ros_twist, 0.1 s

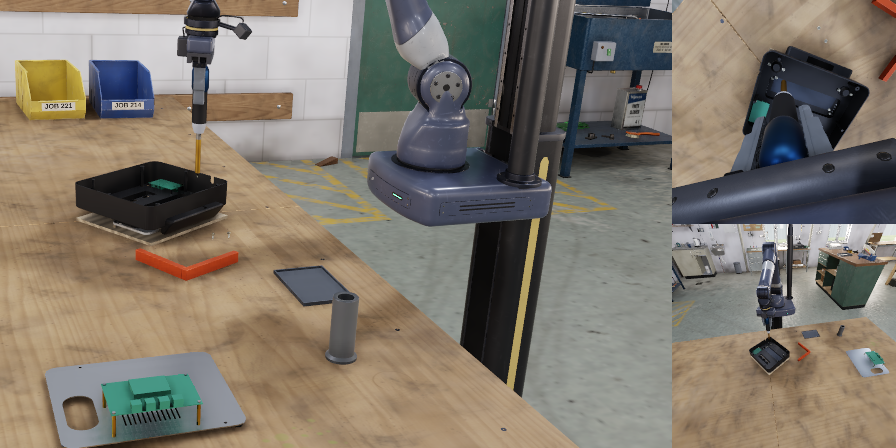R 525 -126 258, 1 0 -100, 33 94 0, 35. Base. Camera 1029 1664 664, -39 -86 -33, -92 39 8

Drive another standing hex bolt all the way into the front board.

twist: {linear: {x: 0.098, y: -0.187, z: 0.000}, angular: {x: 0.02, y: 0.02, z: 0.00}}
gripper: {position: 0.000}
cmd_vel: {linear: {x: 0.000, y: 0.000}, angular: {z: 0.00}}
